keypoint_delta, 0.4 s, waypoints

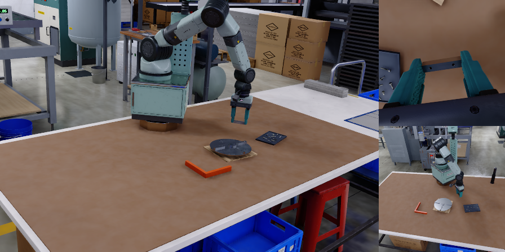R 281 653 1890, 0 100 0, -96 0 27, 52. Camera 739, 2 35 94, 100 -7 0

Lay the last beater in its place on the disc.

R451503417476501479521501521
